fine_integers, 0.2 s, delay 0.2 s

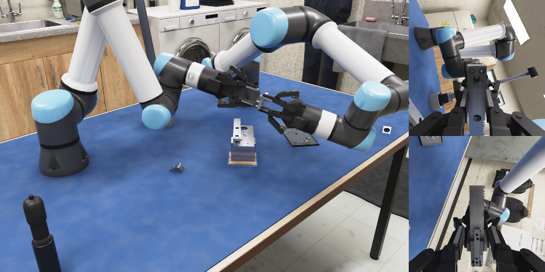R 428 25 223, 83 49 -26, 13 28 95, 36. L 500 21 214, -83 -49 26, 14 28 95, 22. Camera 1120 -760 592, -68 59 -44, 66 75 -1
42777,2510,22318,8659,18669,12973,3628,50039,2112,21420,11028,-7678,-7396,2218

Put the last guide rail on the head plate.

41676,-4199,23217,9379,19583,12175,6192,49530,2284,20994,12466,-8165,-7072,0
